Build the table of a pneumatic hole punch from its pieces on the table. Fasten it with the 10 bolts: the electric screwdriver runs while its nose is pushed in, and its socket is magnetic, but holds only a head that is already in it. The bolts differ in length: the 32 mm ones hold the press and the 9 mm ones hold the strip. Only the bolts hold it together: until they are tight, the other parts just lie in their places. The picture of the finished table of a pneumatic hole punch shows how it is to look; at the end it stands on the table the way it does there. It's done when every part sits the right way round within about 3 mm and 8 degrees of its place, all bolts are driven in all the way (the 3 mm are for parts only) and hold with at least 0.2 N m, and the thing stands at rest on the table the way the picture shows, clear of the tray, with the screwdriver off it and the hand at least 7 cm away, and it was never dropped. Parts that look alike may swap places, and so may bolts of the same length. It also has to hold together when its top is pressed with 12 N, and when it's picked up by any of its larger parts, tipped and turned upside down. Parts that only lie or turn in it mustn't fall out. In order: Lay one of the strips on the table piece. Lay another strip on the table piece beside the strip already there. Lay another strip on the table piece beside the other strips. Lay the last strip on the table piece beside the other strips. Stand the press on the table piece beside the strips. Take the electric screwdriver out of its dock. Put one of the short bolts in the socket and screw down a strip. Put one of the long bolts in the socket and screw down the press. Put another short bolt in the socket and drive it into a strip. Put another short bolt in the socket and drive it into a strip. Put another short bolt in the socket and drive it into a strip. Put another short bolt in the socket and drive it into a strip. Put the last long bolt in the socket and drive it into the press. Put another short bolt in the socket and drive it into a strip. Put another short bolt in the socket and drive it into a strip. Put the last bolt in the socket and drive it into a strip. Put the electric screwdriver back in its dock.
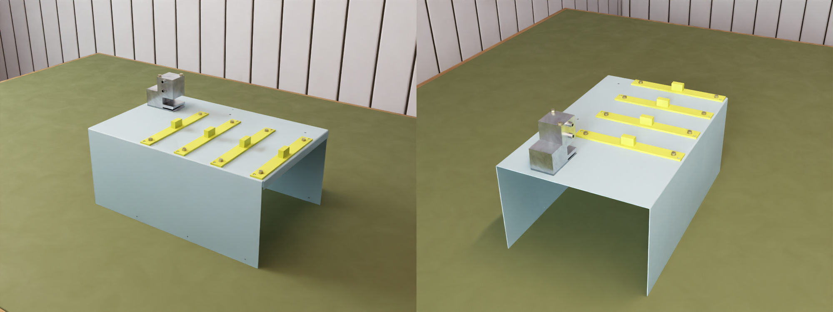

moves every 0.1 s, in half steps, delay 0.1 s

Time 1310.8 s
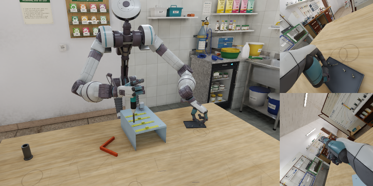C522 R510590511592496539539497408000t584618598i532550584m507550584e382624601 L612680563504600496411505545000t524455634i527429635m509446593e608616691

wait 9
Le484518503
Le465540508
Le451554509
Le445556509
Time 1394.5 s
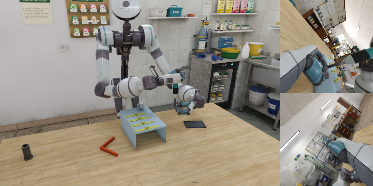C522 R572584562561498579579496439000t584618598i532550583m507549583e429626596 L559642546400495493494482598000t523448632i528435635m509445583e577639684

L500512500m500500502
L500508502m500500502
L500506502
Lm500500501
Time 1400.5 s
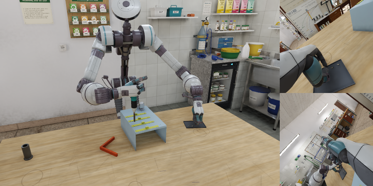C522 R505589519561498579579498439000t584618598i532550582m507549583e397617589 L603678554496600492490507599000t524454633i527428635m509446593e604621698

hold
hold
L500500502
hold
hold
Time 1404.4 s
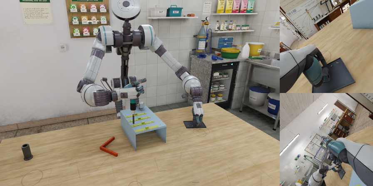C522 R504592518561498580580498439000t584618598i532550582m507549583e397617589 L603680554497600492490507599000t524454633i527428635m509446593e604622698

R500502500
R502500502
R502502502
hold
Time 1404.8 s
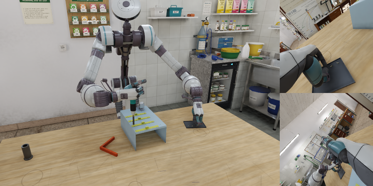C522 R504592518561498580579498439000t584618598i532550582m507549583e397617588 L603680554497600492490507599000t524454633i527428635m509446593e604622698

hold
hold
hold
hold
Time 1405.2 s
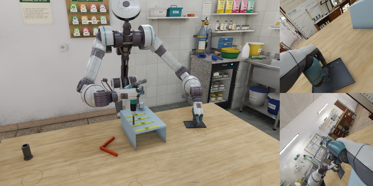C522 R504593518561499580579498439000t584618598i532550582m507549583e397617588 L603680554497600492490507599000t524454633i527428635m509446593e604622698

hold
hold
hold
hold
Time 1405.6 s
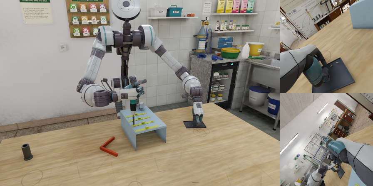C522 R504593518561499580579498439000t584618598i532550582m507549583e397617588 L603680554497600492490507599000t524454633i527428635m509446593e604622698

R498498500
R498494500
R500492500
R500490500
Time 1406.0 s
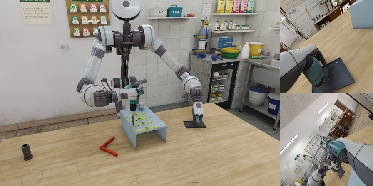C522 R504592518561499580579498439000t584618598i532550582m507549583e397617588 L603680554497600492490507599000t524454633i527428635m509446593e604622698

R500490502
R500492502
hold
hold
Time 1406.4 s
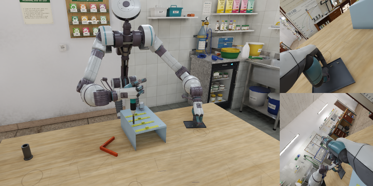C522 R504591518561498580579498439000t584618598i532550582m507549583e397617588 L603680554497600492490507599000t524454633i527428635m509446593e604622698

hold
hold
hold
hold
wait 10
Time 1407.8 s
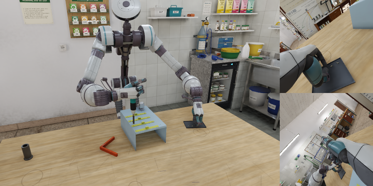C522 R504591518561498580579498439000t584618598i532550582m507549583e397617588 L603680554497600492490507599000t524454633i527428635m509446593e604622698

hold
hold
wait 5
R500500500
R498502500
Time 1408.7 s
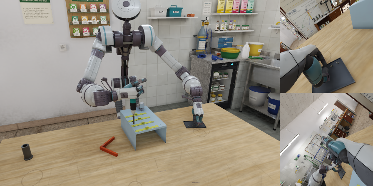C522 R504591518561498580579498439000t584618598i532550582m507549583e397617588 L603680554497600492490507599000t524454633i527428635m509446593e604622698

R498504500
R498506500
R500504500
R500504500
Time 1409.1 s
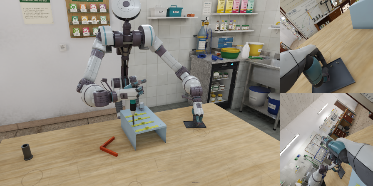C522 R504592518561498580579498439000t584618598i532550582m507549583e397617589 L603680554497600492490507599000t524454633i527428635m509446593e604622698

R500502500
R500502502
hold
hold
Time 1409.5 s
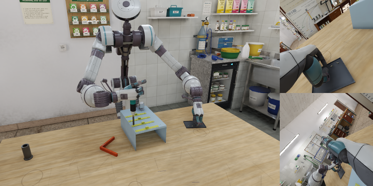C522 R504593518561498580580498439000t584618598i532550582m507549583e397618589 L603680554497600492490507599000t524454633i527428635m509446593e604622698

hold
R500498500
hold
hold
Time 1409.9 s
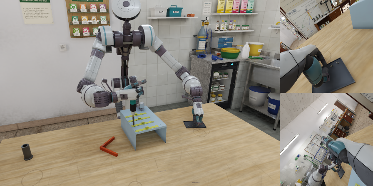C522 R504593518561498580579498439000t584618598i532550582m507549583e397618589 L603680554497600492490507599000t524454633i527428635m509446593e604622698

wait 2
R500502500
R500506500
R500508500
R500506500
R500506500
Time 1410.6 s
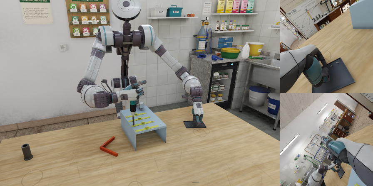C522 R504594518561498580579498439000t584618598i532550582m507549583e397618589 L603680554497600492490507599000t524454633i527428635m509446593e604622698

R500506500
R500506500
hold
R500506498
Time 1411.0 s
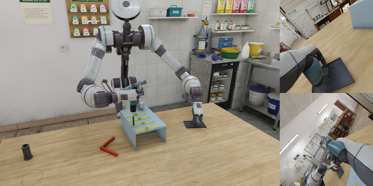C522 R504594518561499580579498439000t584618598i532550582m507549583e397618589 L603680554497600492490507599000t524454633i527428635m509446593e604622698

R500506498
hold
R500506500
hold
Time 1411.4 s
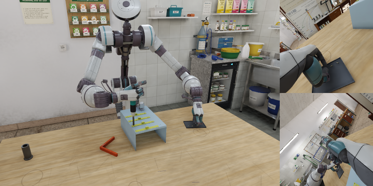C522 R504595518561500580579498439000t584618598i532550582m507549583e397618589 L603680554497600492490507599000t524454633i527428635m509446593e604622698

R498508498
hold
hold
hold
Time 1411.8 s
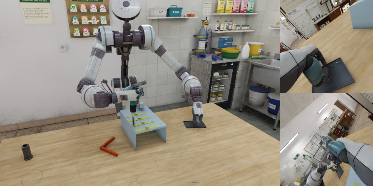C522 R504595518561500580579498439000t584618598i532550582m507549583e397618589 L603680554497600492490507599000t524454633i527428635m509446593e604622698

hold
R500508498
hold
hold
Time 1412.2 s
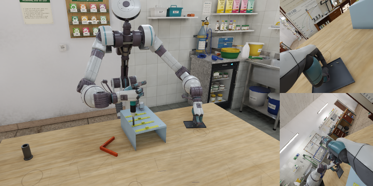C522 R504595518561500580580498439000t584618598i532550582m507549583e397618589 L603680554497600492490507599000t524454633i527428635m509446593e604622698

hold
hold
hold
R500508500
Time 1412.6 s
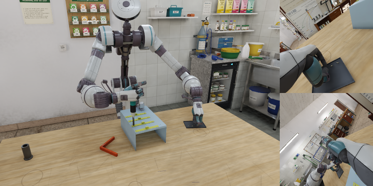C522 R504595518561500580580498439000t584618598i532550582m507549583e397618589 L603680554497600492490507599000t524454633i527428635m509446593e604622698

hold
hold
L500500498
R500508498
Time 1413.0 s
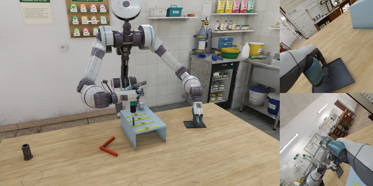C522 R504596518561500580580498439000t584618598i532550582m507549583e397618589 L603680554497600492490507599000t524454633i527428635m509446593e604622698

hold
hold
R500508498
hold
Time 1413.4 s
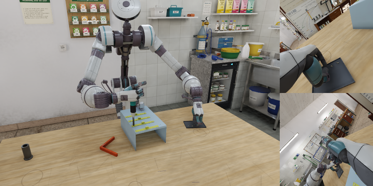C522 R504596518561500580580498439000t584618598i532550582m507549583e397618589 L603680554497600492490507599000t524454633i527428635m509446593e604622698

hold
R498508498
hold
hold
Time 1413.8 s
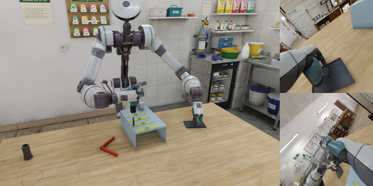C522 R504596518561500580580498439000t584618598i532550582m507549583e397618589 L603680554497600492490507599000t524454633i527428635m509446593e604622698

R500508498
Ri500502493
R500510498m500503492
hold
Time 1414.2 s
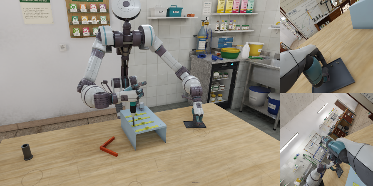C522 R504596518560500580580498440000t584618598i532549582m507549583e398618589 L603680554497600492490507599000t524454633i527428635m509446593e604622698

hold
hold
hold
Re614560541
hold
